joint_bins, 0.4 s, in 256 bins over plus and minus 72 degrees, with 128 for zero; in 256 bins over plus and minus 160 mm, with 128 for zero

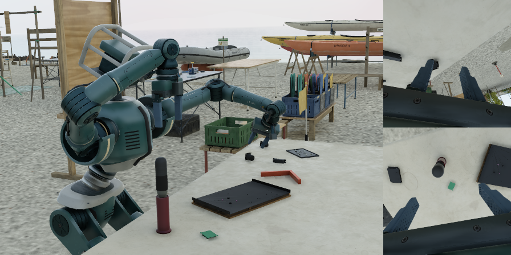R joints 131 46 -87 99 -54 115 -117, 361 -206 1112, 0 0 -100, 0 100 0, 110. L joints 120 57 -133 79 -82 112 -53, 395 494 882, -52 32 -79, -82 -46 35, 49. Torso joints 255. Base. Camera 1066 -1450 1379, -44 87 -20, 89 45 -3

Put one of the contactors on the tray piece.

128 128 128 128 128 128 128 255 121 135 122 118 114 126 151 113 129 128 128 128
